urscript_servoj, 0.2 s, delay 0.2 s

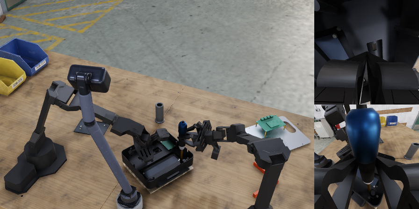R joints 38 -5 130 92 53 61, 262 -106 192, -9 94 -33, 100 9 -2, 29. L joints 77 24 90 -17 64 39, 212 33 56, 26 1 -97, 68 70 19, 0. Camera -810 -521 1282, 70 34 -63, 42 -91 -2
servoj([0.6619, -0.0813, 2.2649, 1.5970, 0.9267, 1.0696]) # right
rq_move(143) # right
servoj([1.3484, 0.4204, 1.5791, -0.2905, 1.1087, 0.6863]) # left
rq_move(255) # left

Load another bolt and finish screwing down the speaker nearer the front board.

servoj([0.6623, -0.0877, 2.2801, 1.6167, 0.9249, 1.0436]) # right
rq_move(161) # right
servoj([1.3484, 0.4204, 1.5789, -0.2905, 1.1139, 0.6853]) # left
